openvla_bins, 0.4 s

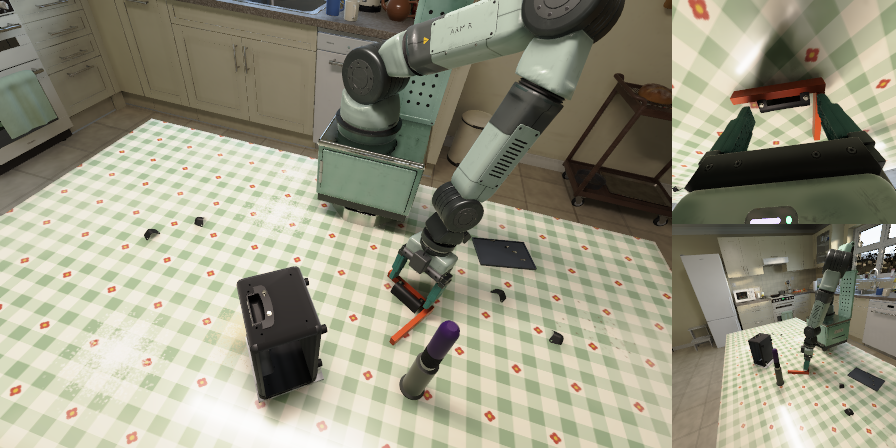R 170 140 744, -23 78 59, 66 57 -49, 88. Camera 651, 9 -71 -70

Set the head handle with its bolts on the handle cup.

127 130 129 128 128 128 239
